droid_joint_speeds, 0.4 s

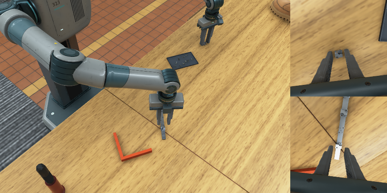R joints 99 10 -116 65 -72 72 -83, 731 -56 67, 0 -1 -100, 73 69 -1, 31. L joints 87 71 -101 91 -91 77 1, 563 549 17, 0 0 -100, -35 -94 0, 33. Torso joints 618. Base. Camera 1058 -569 1020, -39 47 -79, 76 65 0

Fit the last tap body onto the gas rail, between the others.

[0.01, 0.02, 0.00, 0.03, -0.01, -0.02, 0.02, 0.73, 0.00, 0.00, 0.00, 0.00, 0.00, 0.00, 0.00, 1.00, 0.000, 0.000, 0.000, 0.000]
